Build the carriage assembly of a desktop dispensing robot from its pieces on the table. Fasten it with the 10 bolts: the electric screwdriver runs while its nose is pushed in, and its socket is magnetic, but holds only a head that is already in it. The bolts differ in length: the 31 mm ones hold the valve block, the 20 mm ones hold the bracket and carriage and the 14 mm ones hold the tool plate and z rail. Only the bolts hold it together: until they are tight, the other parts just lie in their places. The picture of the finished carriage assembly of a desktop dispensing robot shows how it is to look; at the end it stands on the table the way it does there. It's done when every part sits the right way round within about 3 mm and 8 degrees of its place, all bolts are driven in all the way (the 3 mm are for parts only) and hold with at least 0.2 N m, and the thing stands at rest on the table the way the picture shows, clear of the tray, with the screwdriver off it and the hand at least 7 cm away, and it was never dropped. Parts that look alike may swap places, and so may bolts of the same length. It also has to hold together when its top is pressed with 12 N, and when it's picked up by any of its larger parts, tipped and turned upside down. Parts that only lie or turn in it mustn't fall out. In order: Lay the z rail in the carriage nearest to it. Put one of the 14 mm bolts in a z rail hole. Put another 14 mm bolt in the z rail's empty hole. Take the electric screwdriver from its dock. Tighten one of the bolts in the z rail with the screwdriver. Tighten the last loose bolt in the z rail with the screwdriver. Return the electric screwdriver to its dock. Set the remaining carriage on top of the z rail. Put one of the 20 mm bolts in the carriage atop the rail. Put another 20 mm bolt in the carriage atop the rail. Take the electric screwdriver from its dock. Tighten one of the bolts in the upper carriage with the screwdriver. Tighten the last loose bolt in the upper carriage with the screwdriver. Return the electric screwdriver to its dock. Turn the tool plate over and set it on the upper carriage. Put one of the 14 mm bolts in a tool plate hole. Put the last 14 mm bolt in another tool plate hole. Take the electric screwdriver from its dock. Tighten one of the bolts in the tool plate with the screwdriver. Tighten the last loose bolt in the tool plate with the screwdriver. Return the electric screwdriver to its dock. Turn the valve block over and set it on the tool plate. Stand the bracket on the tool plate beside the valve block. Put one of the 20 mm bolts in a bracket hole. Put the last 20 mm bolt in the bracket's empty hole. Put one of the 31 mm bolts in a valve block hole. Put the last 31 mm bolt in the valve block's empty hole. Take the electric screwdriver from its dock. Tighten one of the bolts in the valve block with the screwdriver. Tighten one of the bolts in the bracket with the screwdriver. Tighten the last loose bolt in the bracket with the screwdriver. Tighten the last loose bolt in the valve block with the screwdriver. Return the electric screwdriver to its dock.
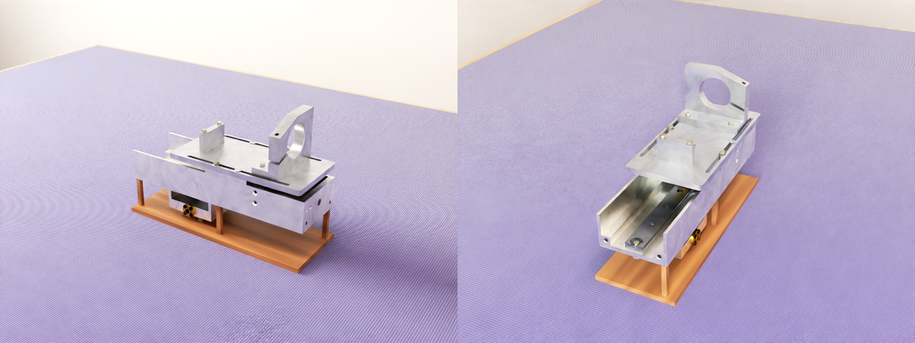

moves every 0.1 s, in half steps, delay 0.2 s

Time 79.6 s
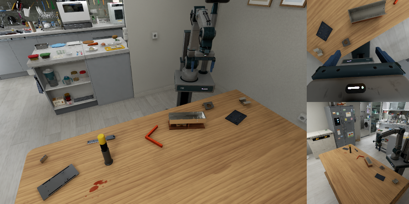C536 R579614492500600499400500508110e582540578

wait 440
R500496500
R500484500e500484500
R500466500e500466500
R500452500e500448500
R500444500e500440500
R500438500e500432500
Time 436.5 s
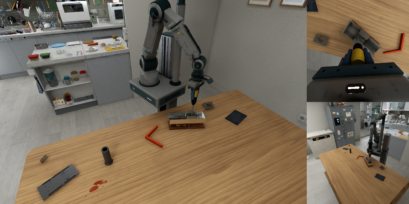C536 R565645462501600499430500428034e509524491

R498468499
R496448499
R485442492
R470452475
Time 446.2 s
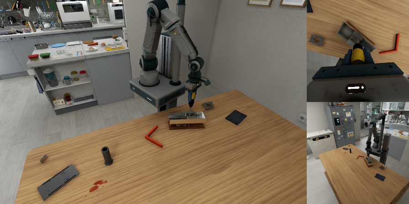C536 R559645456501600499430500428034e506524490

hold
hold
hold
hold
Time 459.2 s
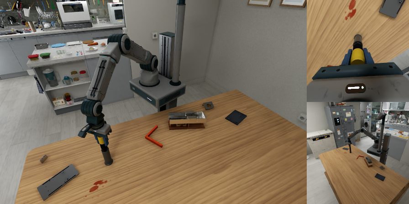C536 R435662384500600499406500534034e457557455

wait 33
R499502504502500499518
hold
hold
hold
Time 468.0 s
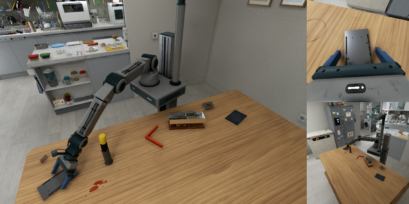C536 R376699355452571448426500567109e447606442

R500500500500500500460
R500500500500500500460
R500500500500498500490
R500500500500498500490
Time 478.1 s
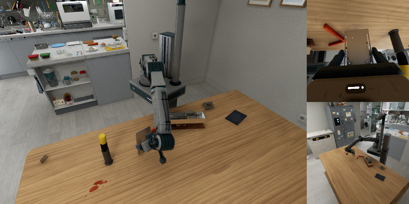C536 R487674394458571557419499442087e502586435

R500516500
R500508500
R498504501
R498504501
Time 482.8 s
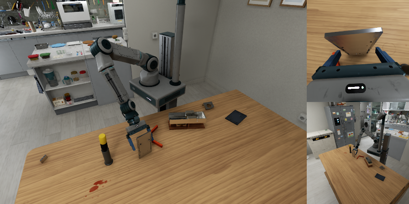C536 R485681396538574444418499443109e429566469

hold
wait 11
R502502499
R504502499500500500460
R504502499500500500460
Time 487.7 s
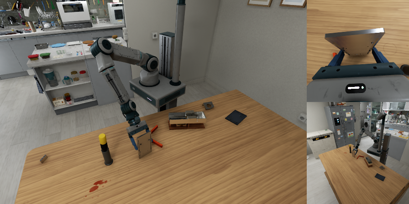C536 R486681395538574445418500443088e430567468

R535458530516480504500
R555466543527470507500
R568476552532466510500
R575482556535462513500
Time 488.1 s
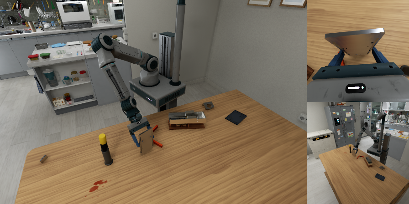C536 R490675399541577451422502438088e433560470

R574484559536460517500
R572486559535460524500e605462468
R566488559534462526500
R563490558533462530500
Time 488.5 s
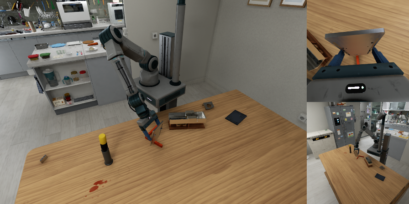C536 R504671410542589482439512421088e447551466

R558492555530464533500
R560492552525464539500
R562492554519466540500
R566492555516468543500
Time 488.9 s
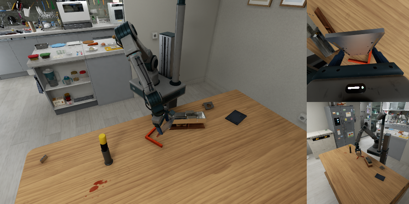C536 R517669421523596513458522412088e469546460

R566496553512468544500
R566496553508470544500
R562496554503470543500
R560494554499472544500
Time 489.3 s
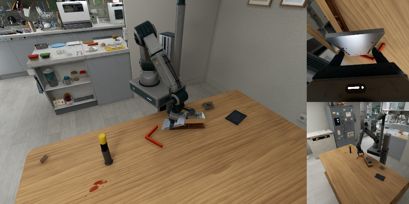C536 R528668431494596526471523407088e494546457

R562494554495474543500
R564496553492476539500
R564498553488476539500
R565500555485478535500
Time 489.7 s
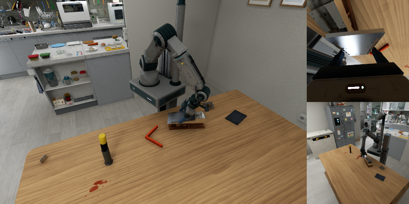C536 R542667443456587521486517402088e518550458

R565502557484480531500
R555512551484484525500
R546522539487486520500
R529528523493492512500
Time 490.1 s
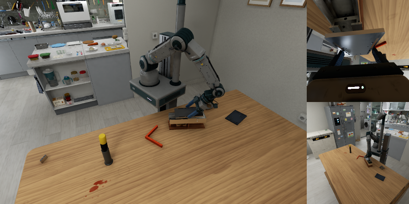C536 R556667454434575505498505400088e540556465

R513526509497496505500
R500518500
hold
hold
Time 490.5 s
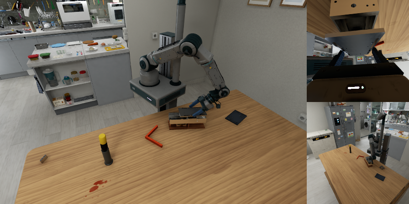C536 R562672459426567496505499400088e551564469

hold
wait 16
R500500500
R502504499501500502500
R502508499
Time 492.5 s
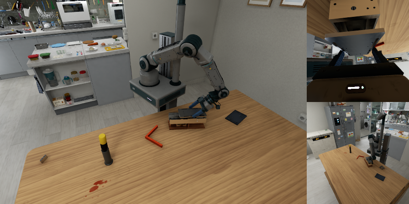C536 R562673459427568496505499400088e551565469

R502510499499500502500
R502508499
R502504499
R502502499
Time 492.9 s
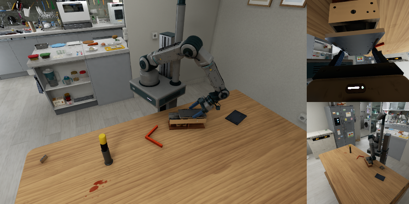C536 R563674459426567496505499400088e552567468

hold
R499500502
R498502501
hold
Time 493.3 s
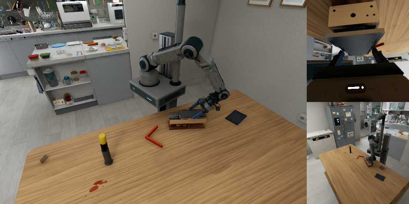C536 R563675459426567495505499400088e553568468

R500502500
hold
R500502500
hold
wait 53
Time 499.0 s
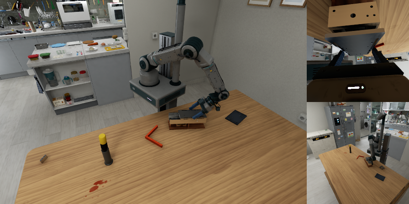C536 R563676459426567495505499400088e553568468

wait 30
R500500500500502500514
R500500500500502500511
hold
R499496502
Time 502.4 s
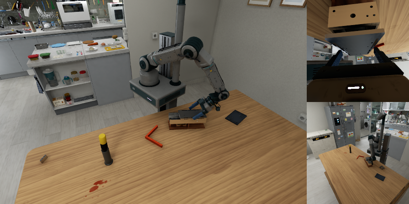C536 R563676459426567496504499400101e553568468

R499486502
R498472501
R498460501
R498452501
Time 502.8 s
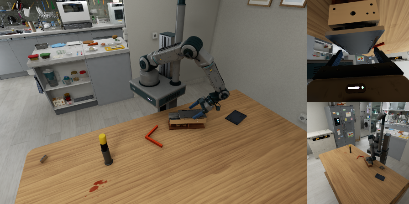C536 R563674459426567496504499400099e552567468

R499446502
R499454502
R500466500
R500480500
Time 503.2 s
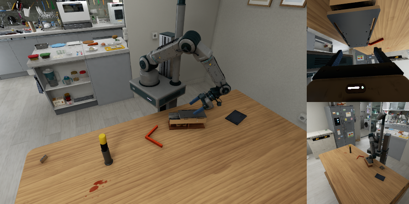C536 R562664459426567496504499400099e549560470

hold
R500498500
hold
hold
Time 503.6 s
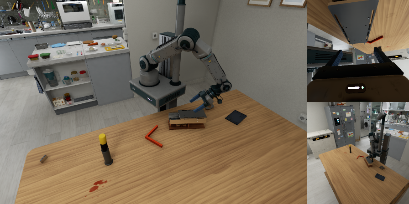C536 R562661459426567496504499400099e547557472

hold
B496500502
R503500503500498500500 B486500508
R511500510500496500500 B471500518
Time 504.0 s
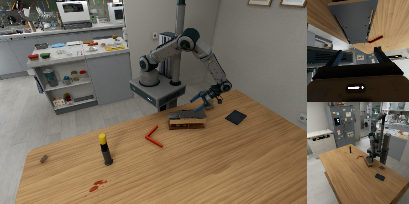C536 R563661459426567496504499400099e548557472

R522500519500492500500 B456499528
R527500522500492500500 B445498535
R522500519500492500500 B439498538
R513500511 B439498536
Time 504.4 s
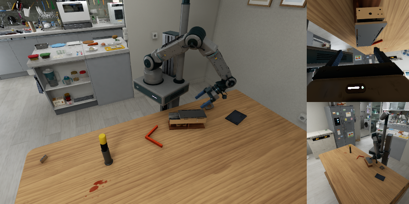C536 R579661473427567490513499401099e559558481

R503500503 B444498533
R495500497 B453499528
R489498490500502500500 B465499519
R483498482500506500500 B481500509
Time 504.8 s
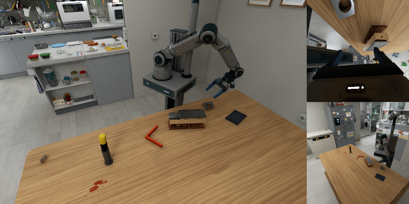C536 R605661500428567480526499403099e584558506

R478500479500508500500
R477500477500508500500
R486500485500506500500
R497500495
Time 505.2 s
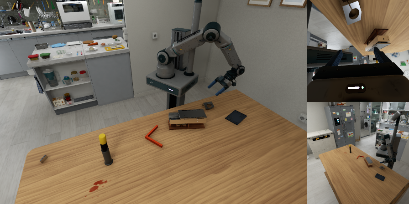C536 R607661504428567481525499403099e591558514

hold
hold
hold
hold
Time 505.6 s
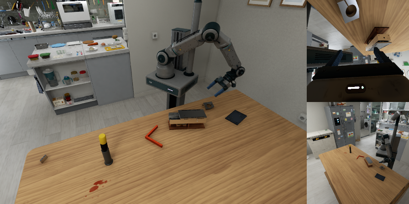C536 R606661502428567483522499403099e589558512

R499500502
hold
R500500500
hold
hold
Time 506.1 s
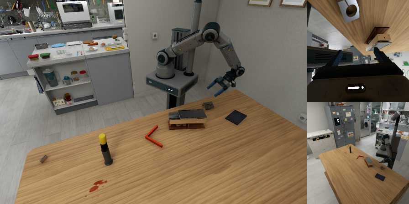C536 R606661502428567482522499403099e589557512

hold
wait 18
R500492500
R501482502499502498500
R508480500497510490500
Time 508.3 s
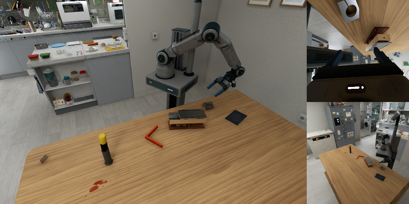C536 R606661502428567482522499403099e589558512

R522486496497522480500
R535498491494536471500
R541508489494546462500
R541516489493554460460
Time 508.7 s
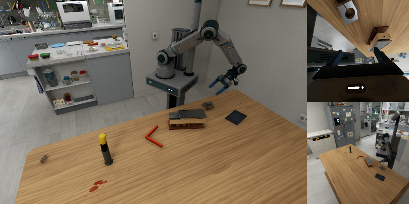C536 R609658502433573488512495401099e587554512

R539518490494558462460
R537518492495560466460
R536518494497562468460
R534518495498564469460
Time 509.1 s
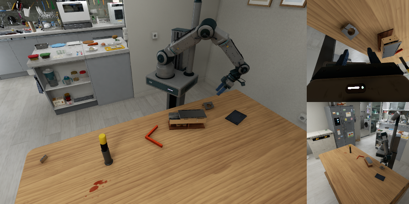C536 R617661500453588507472492404059e581552508

R532518496499564471500
R530516496501564475500
R528516497504566476500
R528516495504566478500
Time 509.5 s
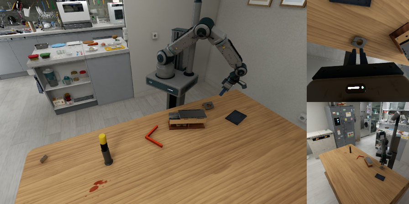C536 R624664499475595519437499423010e575550504

R526516495505566480500
R525516493505566482500
R525518493508566483500
R523516494510568483500
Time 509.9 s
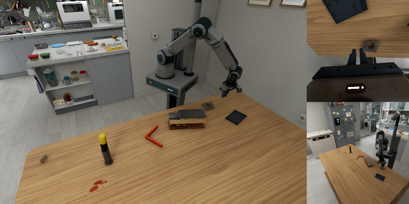C536 R631668498504596528407514465010e570549500

R523514494510568483500
R521512494510566485500
R524514496512566484500
R525516493514566484500
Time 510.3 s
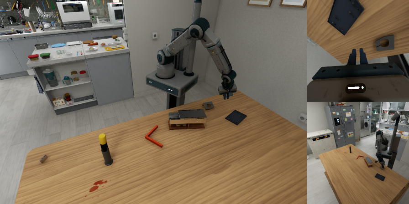C536 R636671496528592526404526513010e565549497

R525516493514566484500
R524518496514566484500
R524518496514566484500
R525518493516566481500
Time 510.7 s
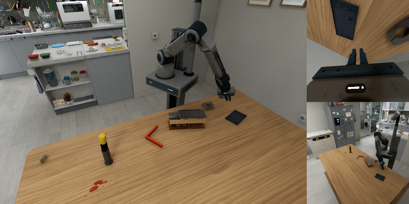C536 R641674494548586516424532557010e561552490

R527516493516564481500
R528516495515564479500e460604430
R528516495515564477500
R527518493515566477500
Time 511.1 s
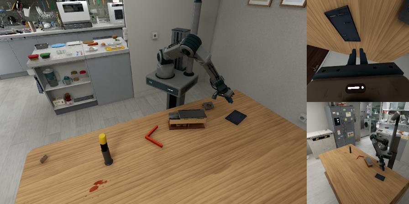C536 R646678492562578500462530587010e552566477

R527520491514564475500
R529522494512564474500
R530526496511562472500
R530530496511562472500
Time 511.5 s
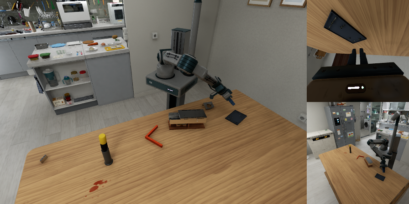C536 R652682491569569477509523597010e548590466

R532532496509562471500
R532532496506558469500
R527536499503550472500
R518534499503536479500
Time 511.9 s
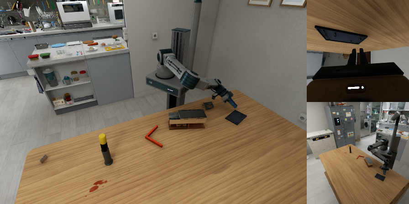C536 R657688489565559452553509584010e555615466

R510530499501522487500
R504520499498510494500
hold
R502502501499500498500
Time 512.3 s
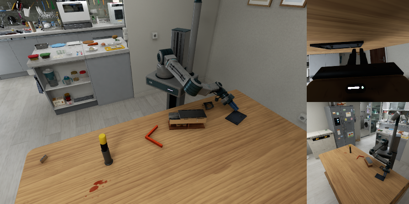C536 R661694489560552439571500570010e563631472

hold
R500500500
hold
hold
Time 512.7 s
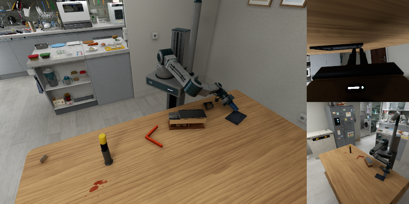C536 R661695489560551438572499569010e564633473

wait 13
R501500498500498500500
R504504493500494500500
R504508491500492500500
R504508493
R503506495500494500500
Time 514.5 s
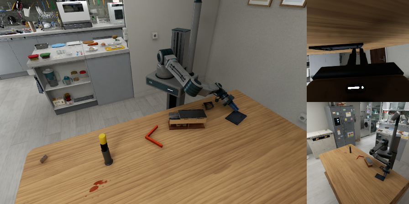C536 R661696488561551439571500571010e563633472

R501504498500488500500
R499500496500482500500
R498500499500480500500
R498500499500480500500
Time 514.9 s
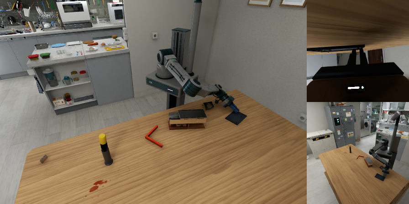C536 R662697487564551443567500575010e561632471

R498500499500478500500
R498498499500484500500
R498500501500496500500
R499504504500504500500
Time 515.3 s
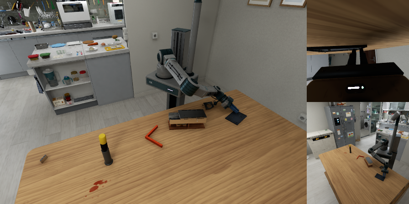C536 R662697487572551453555500583010e556629468

R501506504
R501506502
R500504500500502500500
hold
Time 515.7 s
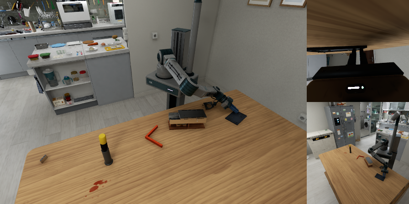C536 R662698487572551453555500584010e556629468

hold
R498502501
hold
hold
hold
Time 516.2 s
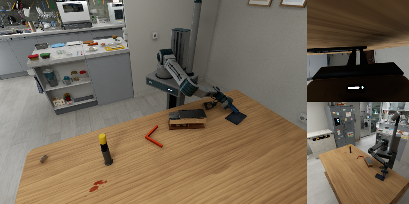C536 R662698487572550452555500583010e556629468

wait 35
R500502500500500500489
hold
hold
hold
hold
R502490499501498502500
R502476499501496502500
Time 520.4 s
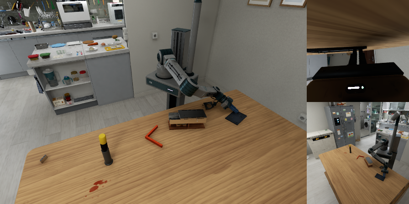C536 R661698487572550452555500583006e556630468

R499452498501490504500e492444488
R493434498500482508500
R486416493502474514500
R477406490503468518500
